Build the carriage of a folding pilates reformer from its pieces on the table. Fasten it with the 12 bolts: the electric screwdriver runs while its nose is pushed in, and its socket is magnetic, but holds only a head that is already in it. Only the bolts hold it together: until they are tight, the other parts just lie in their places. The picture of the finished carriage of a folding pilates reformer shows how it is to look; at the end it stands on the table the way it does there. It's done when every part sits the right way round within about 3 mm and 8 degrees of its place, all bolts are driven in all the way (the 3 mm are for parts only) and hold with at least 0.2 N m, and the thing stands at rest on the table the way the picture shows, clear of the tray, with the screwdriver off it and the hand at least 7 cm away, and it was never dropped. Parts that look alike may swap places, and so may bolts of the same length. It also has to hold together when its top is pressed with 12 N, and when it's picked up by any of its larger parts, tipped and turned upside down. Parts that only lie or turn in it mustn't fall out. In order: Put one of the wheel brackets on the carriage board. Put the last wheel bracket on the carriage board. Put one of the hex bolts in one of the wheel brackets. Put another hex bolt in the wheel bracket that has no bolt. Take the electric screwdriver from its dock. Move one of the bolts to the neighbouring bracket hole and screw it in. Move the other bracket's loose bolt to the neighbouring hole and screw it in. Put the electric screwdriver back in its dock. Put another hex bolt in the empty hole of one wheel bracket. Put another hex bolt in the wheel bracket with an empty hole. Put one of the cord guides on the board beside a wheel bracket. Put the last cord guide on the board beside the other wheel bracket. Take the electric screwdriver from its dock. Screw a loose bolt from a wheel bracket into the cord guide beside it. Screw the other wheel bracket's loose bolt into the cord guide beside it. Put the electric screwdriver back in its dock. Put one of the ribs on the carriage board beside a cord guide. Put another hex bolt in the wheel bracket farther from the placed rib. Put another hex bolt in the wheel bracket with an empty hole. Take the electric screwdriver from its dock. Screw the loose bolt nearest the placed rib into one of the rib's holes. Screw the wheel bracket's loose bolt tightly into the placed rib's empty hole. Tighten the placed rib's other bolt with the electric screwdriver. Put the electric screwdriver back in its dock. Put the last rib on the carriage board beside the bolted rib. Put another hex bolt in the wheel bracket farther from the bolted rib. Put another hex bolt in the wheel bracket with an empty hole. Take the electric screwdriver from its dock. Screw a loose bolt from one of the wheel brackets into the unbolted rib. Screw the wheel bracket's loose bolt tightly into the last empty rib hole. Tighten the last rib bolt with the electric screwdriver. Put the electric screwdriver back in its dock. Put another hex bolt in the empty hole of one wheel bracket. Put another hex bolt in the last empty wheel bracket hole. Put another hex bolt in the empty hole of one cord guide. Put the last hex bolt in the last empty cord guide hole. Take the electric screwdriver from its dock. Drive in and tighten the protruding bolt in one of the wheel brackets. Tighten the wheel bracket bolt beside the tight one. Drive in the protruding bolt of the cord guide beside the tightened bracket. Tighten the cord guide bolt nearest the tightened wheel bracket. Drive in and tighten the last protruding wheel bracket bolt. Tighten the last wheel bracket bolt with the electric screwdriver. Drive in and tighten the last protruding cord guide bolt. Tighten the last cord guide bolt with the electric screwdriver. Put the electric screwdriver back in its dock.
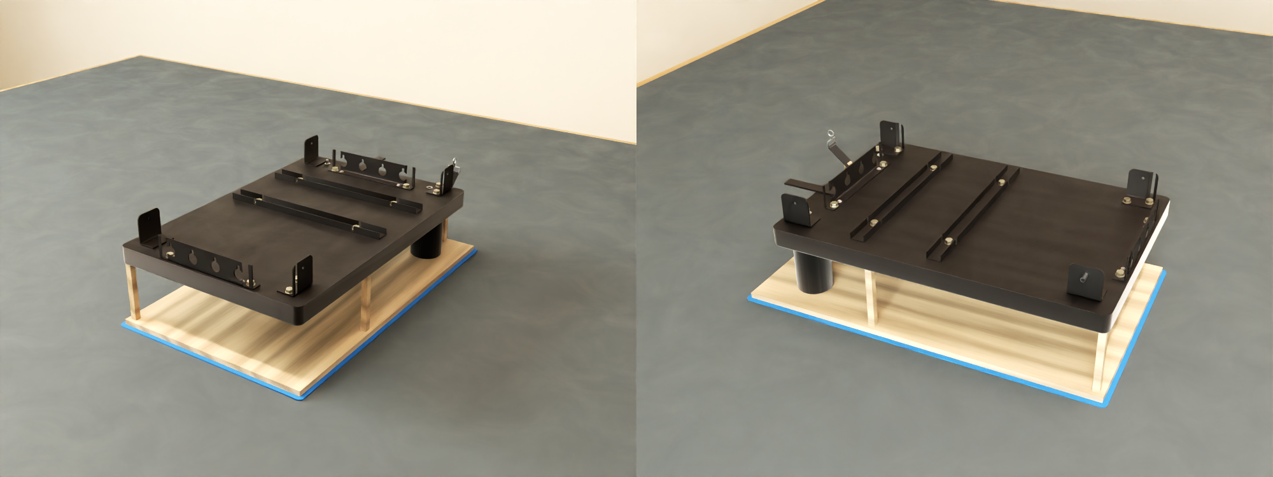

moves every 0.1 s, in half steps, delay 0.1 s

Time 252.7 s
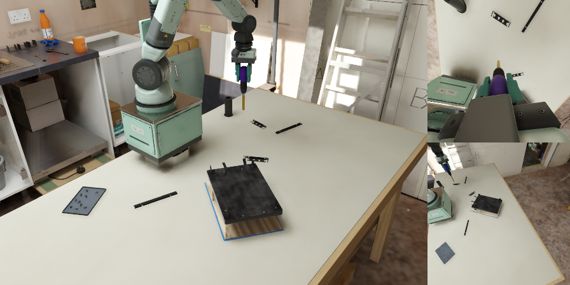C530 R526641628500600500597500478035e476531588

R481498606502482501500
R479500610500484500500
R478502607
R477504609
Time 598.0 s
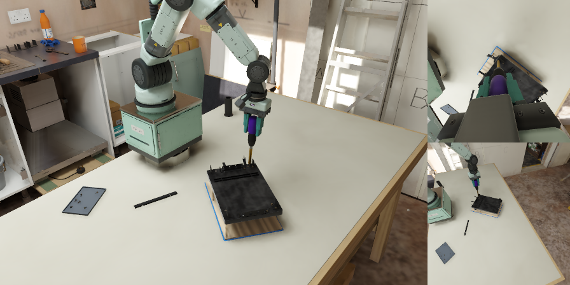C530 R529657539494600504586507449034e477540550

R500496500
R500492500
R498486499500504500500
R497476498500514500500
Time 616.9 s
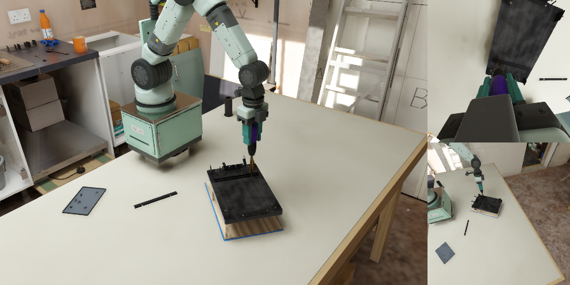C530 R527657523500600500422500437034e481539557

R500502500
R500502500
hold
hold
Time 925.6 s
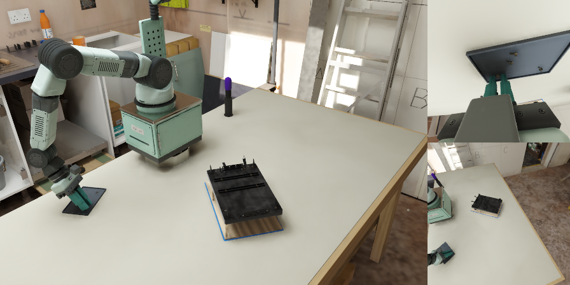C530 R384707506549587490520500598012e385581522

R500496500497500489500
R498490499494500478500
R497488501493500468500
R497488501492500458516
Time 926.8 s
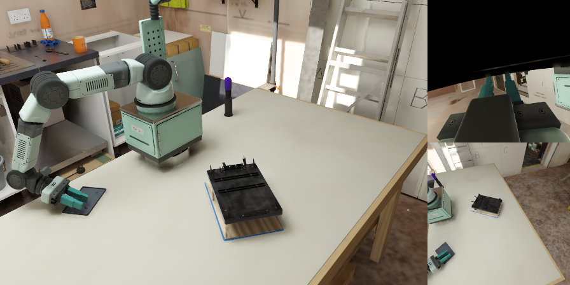C530 R382703506592534481521500598028e364611534

hold
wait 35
R500500500500500500484
R502502501500498500500
R503504499500496500500
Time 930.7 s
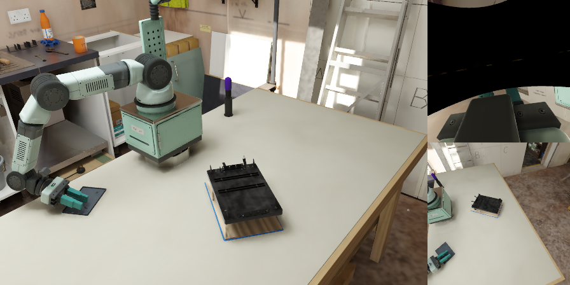C530 R382703506592534480521500598028e364611534

R501508498
R500508500
R499508502
R500506500
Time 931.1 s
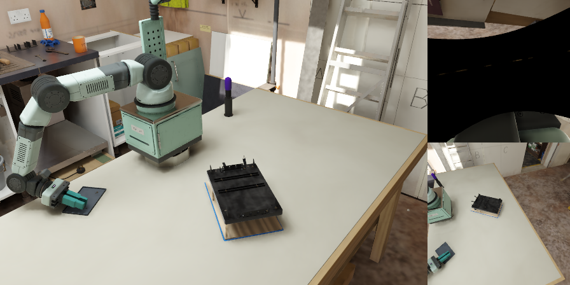C530 R383704506592534482519500598012e364613534

R500506500
R500504500
hold
R500502500
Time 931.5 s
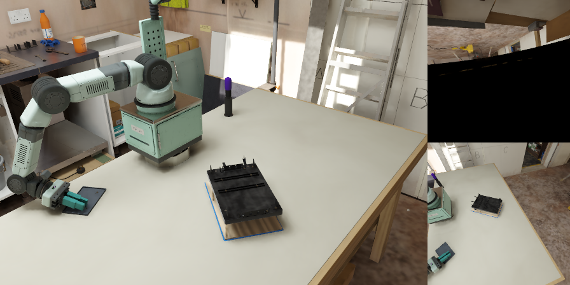C530 R383705506592534482519500598012e364614534

hold
hold
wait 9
R500500500500500500488
hold
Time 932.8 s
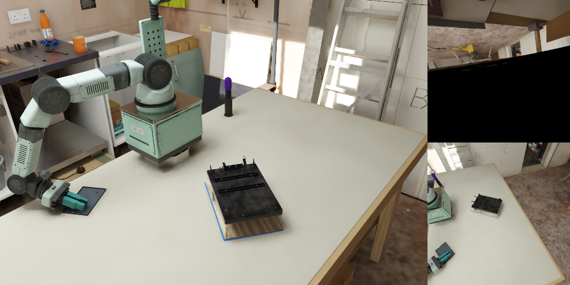C530 R383706506592534482519500598012e364614534

hold
hold
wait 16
R500492500499500502500
R503474499498500503500
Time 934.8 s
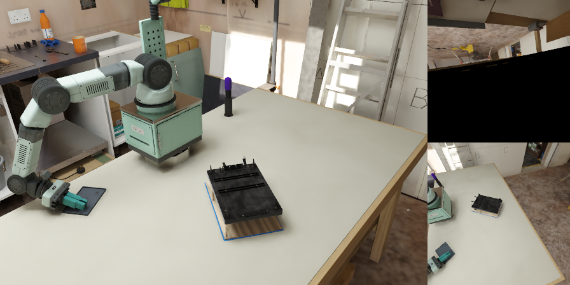C530 R383704506592534482519500598006e364614534

R514458496494496506500
R534450492486492513500
R560450488477488519500
R581458484471484527500
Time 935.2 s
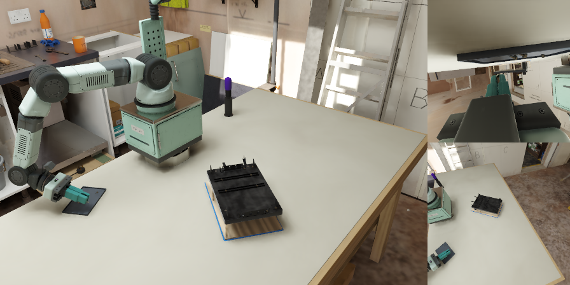C530 R390696505590540482514511598006e368598532

R594466480466478531500
R601470477463474537500
R602474475461470540500
R599480476461466540500e560416492
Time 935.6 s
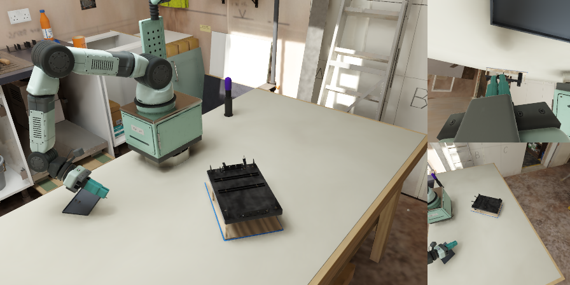C530 R410689500581557484491538592006e379578528

R599482476462462543500
R601482477461456544500
R598482478464452544500
R600482479464446544500
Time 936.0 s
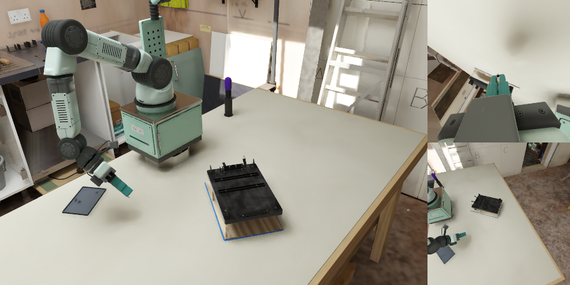C530 R431686495564576488451553569006e393563527

R598484482466444543500
R598486482470440540500
R599484483475436541500
R601482484475434539500
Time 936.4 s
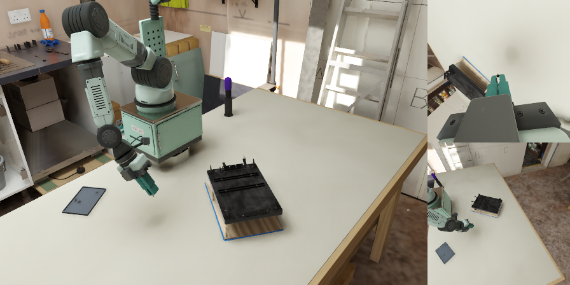C530 R452683492544590493414544528006e415554523

R601482484479434536500
R598484485483432534500
R599484487487432532500
R599484492490434526500
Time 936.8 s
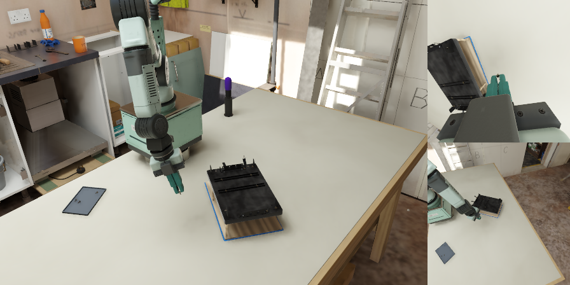C530 R475679489521598497406519472006e449548525

R604484495492432523500
R609486498494432519500
R609488502494434515500
R610490505493438508500
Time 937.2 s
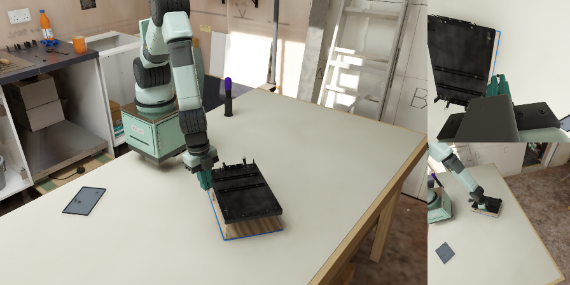C530 R494676489510600499425507435006e472550532

R611490508494440503500
R608492509496444500500
R607494510496450500500
R604500511496454500500
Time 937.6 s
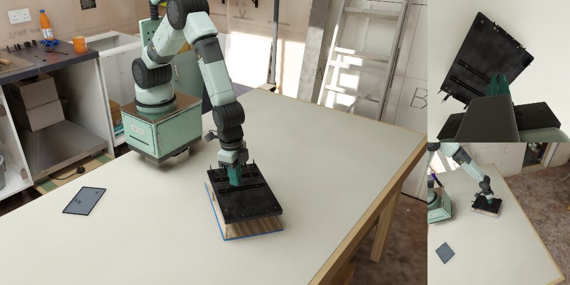C530 R520674491509600499461502408006e482553534

R597506512496460500500
R580514509498470499500
R565522507498478499500
R536530505498486499500
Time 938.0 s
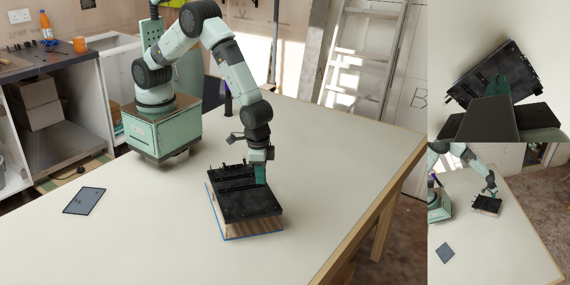C530 R535677493509600499479501402006e490560535

R515528502498492499500
R504516500
hold
R500500500
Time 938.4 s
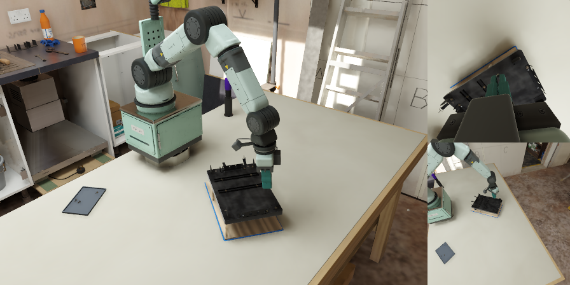C530 R537680493509600499483500401006e492563534

hold
R500500500
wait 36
R499502490
R497502477
R495504465
R495504456
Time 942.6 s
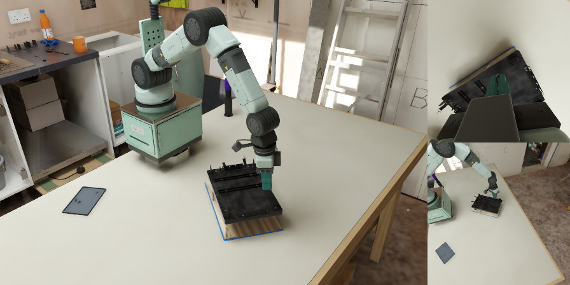C530 R536681490509600499483500401006e491565531

R496516459
R500528472
R503532483
R504530493
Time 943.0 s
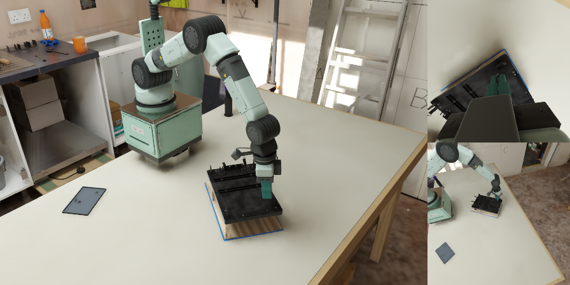C530 R536686482509600499483500401006e492571527

R503520499
R502510501
R502506501
R500504500
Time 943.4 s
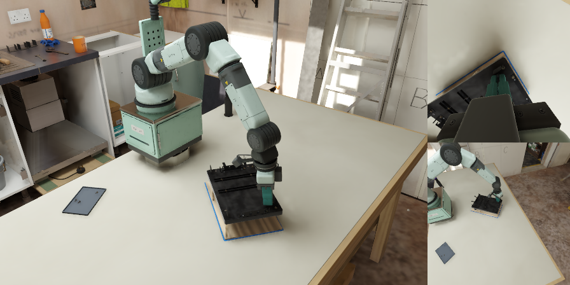C530 R536688482509600499483500401006e492573526

R500504500
hold
R500502500
hold
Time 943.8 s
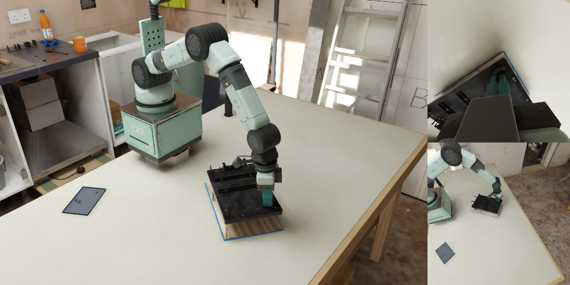C530 R536689482509600499483500401006e492573526

hold
hold
hold
Re492502493
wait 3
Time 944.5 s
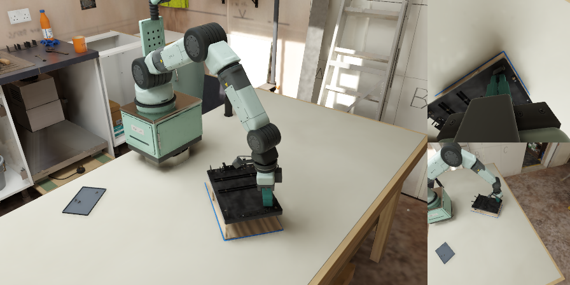C530 R536689482509600499483500401006e492573525

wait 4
R500502500
R500504500
R500506500
hold
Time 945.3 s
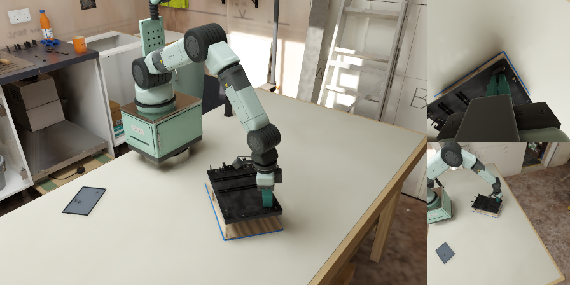C530 R536690482509600499483500401006e492574525

R500502500
hold
hold
hold
hold
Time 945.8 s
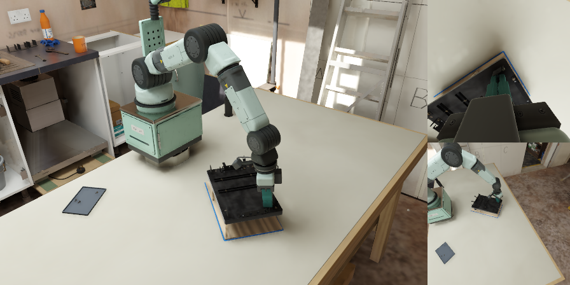C530 R536690482509600499483500401006e492574525

hold
hold
hold
hold
R500502500500498500514
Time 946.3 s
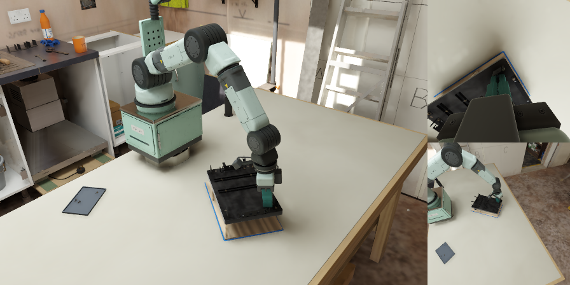C530 R536690482509600498483500401006e492574525

R500502500500498500506
hold
hold
hold
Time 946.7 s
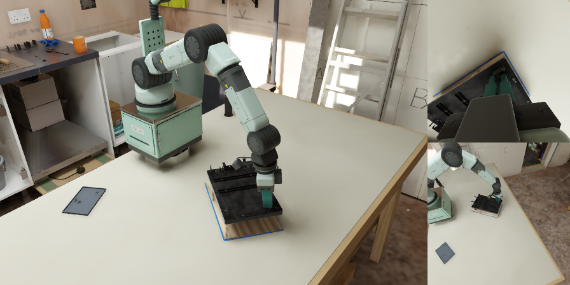C530 R536690482509600499484500401012e492574525

R500496500
R500494500
R500488500
R498484499
R497478501
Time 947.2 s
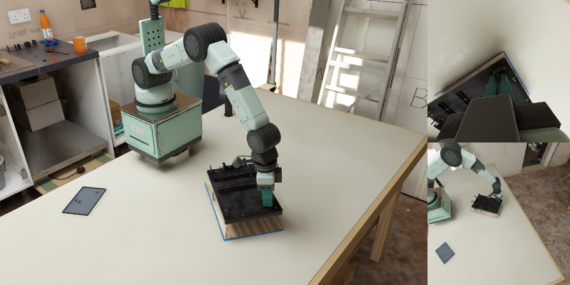C530 R536688482509600499484500401012e491572525

R495476501500500500518
R497478501
R500484500
hold
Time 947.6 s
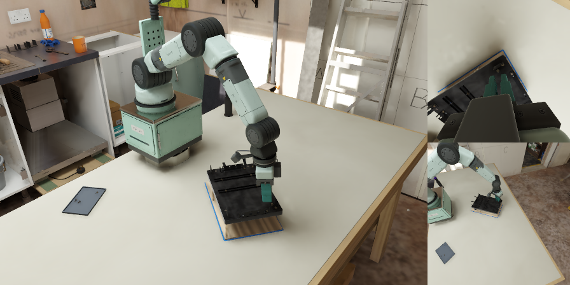C530 R536684482509600498484500401027e490569526

R500498500
hold
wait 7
Re491502492
hold
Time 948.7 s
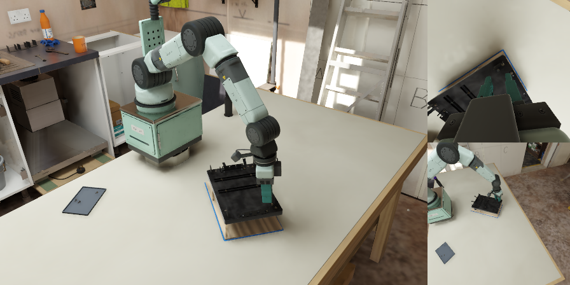C530 R536684482509600499484500401030e489569526

hold
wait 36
R493488501
R484474500499502502500
R459468500
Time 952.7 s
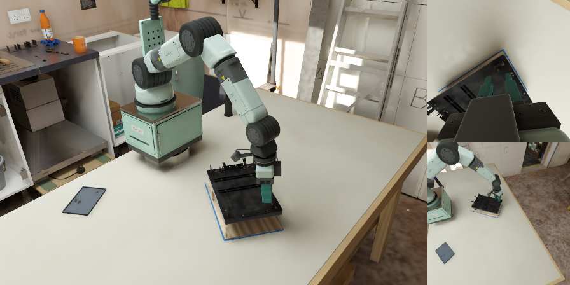C530 R535682482509600498483500401030e487567526

R430472502498498503500
R403478500497492505500
R392488503496488507500
R387496505495486509500
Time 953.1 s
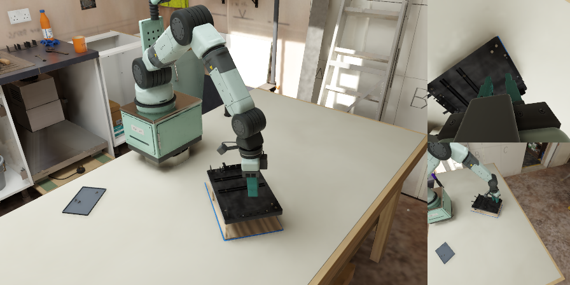C530 R516677482506600496488497401030e478558527

R386500506495486509503
R383502507494484510500
R388506510494482510500
R387508512496480511495
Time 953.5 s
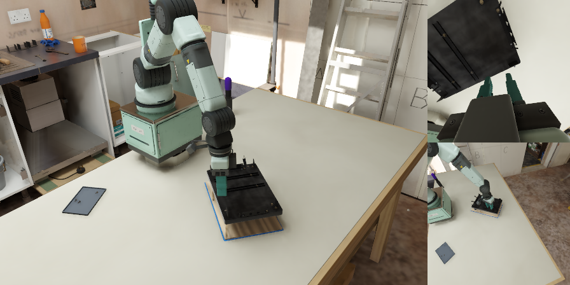C530 R495677483501600493498493400033e469551528

R385508515496480511500
R386508518496478511500
R385510520496478511500
R386512522496476511500
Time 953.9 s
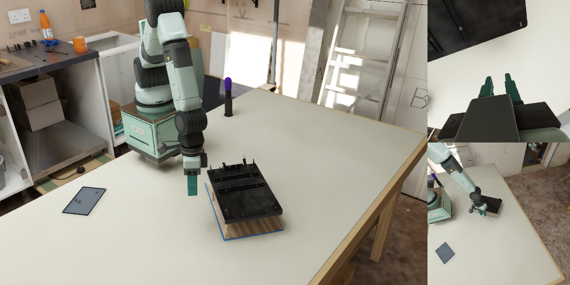C530 R468679487494599489516490402028e460548529

R389512524495476513500
R389514529497476514500
R394514529498478512500
R390514532500476512500
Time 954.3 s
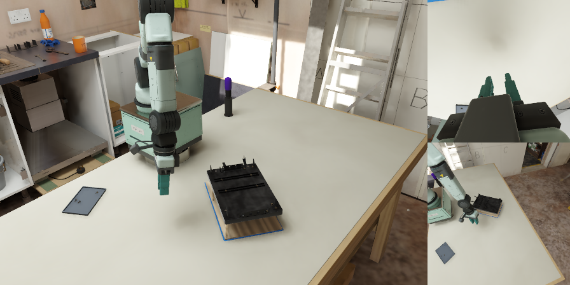C530 R448681492488598485532489406028e457547528

R394514532501476510500
R391516534501476510500
R392518535500478509500
R395518535501478507500
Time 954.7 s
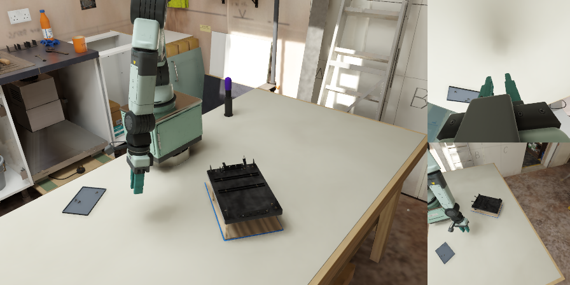C530 R426685498485597483548492413028e452550524

R395518535503478506500
R395518535504480505500
R396520533504480505500
R395522530502482504500
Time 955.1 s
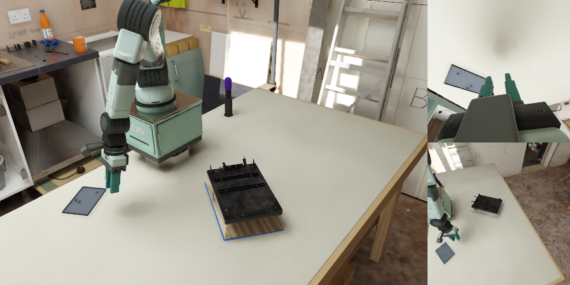C530 R404689505484597482561496421028e442557517

R394526529502482504500
R400530526502486504500
R409534522502488504500
R427540516501490503500
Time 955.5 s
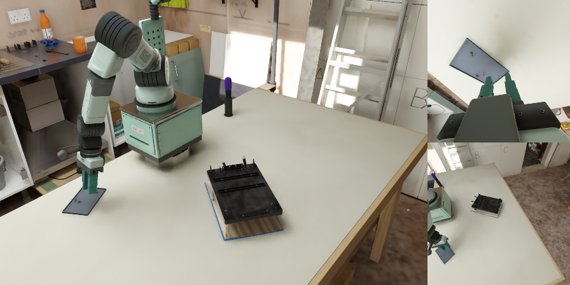C530 R382695511484597482570499429028e427567510

R447544509501492503500
R469542505502494501500
R486534501
R498520499
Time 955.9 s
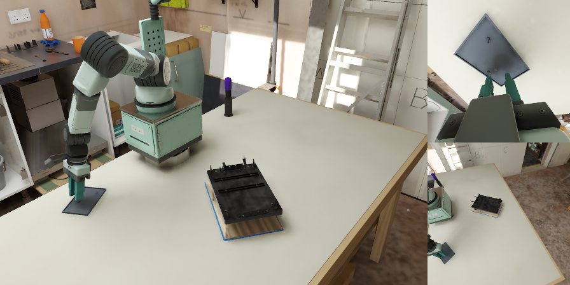C530 R373703513484597483574500433028e421577506

R500508500499500502500
hold
R500500500
hold
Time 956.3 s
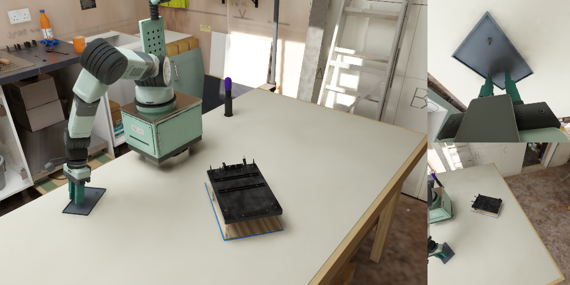C530 R372705513484597482574500433028e422579505

Re514512492
hold
hold
hold
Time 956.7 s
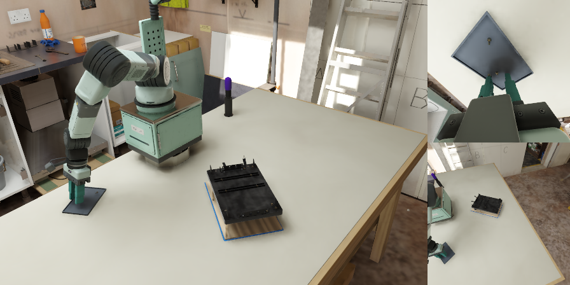C530 R372705513484597482574500433028e424580504

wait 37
R500500500500500500484
R500504500500502500500
R500506500
R500508500500502500500
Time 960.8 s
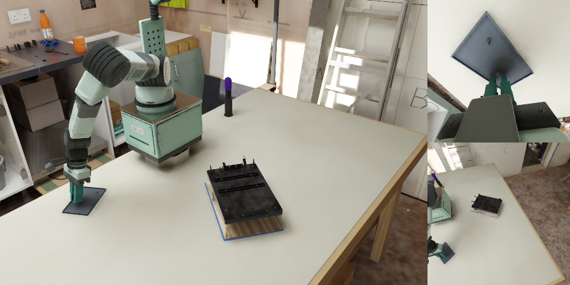C530 R373706513483597482574500432012e424581504

R499508502
R499508502
R500506500
R501506498
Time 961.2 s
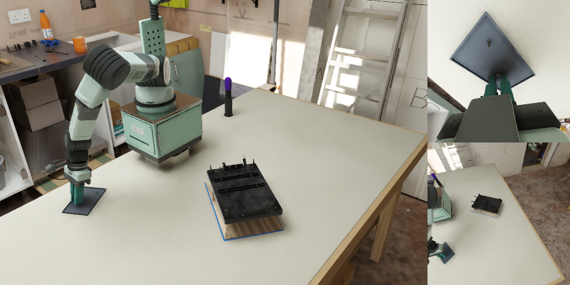C530 R372707513483597482573500432012e423583503

hold
R500504500
hold
hold
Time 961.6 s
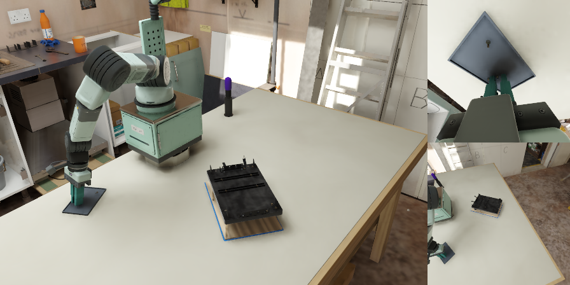C530 R373708513483597482573500432012e424584503

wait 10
R500500500500500500488
hold
hold
hold
hold
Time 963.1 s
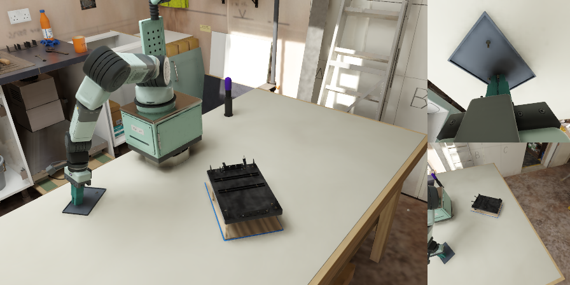C530 R373708513483597482573500432006e424584503

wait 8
R500498500
R500496500
R500494500500506500500
R499494502500518500500
R499494502500534500500
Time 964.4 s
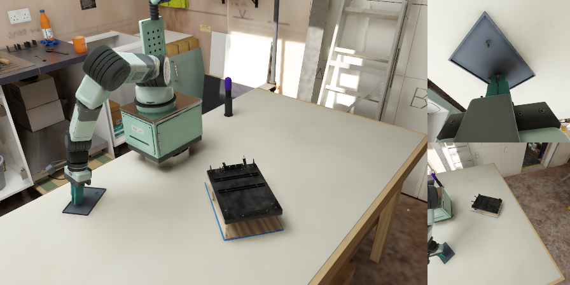C530 R372707513482597483569500428006e423582503

R499496502500548500500
R501498503500560500500
R501498503500568500500
R502498504500576500500
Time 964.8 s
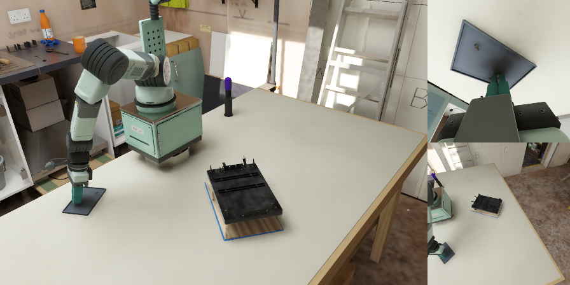C530 R372707513477597492535500406006e421577506

R502500504500580500500
R504500505501580498500
R506500506501578498500
R507500504500574500500
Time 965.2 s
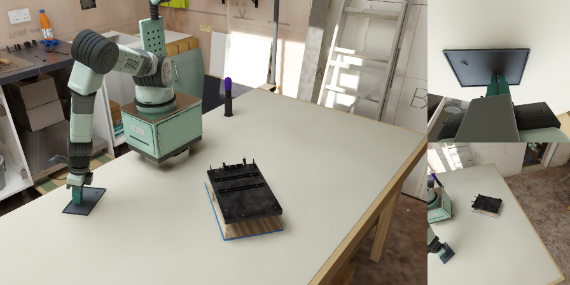C530 R373706514476597504485500401006e411571512

R507502504500570500500
R505502503500560500500
R504504500501546498500
R504506500501534498500
